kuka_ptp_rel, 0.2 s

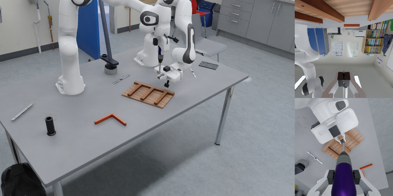R joints 66 8 -22 110 3 63 -20, 477 54 328, 0 0 -100, 89 -46 0, 35. L joints -15 29 28 137 95 70 15, 475 64 137, 0 -100 -9, 100 0 0, 2. Camera 1582 -1088 986, -61 58 -54, 67 74 4

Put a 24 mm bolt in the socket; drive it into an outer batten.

R: PTP_REL {A1 0.05, A2 0.01, A3 0.21, A4 1.06, A5 0.00, A6 -1.07, A7 0.21}
R: GRIP(0.3)
L: GRIP(2.7)
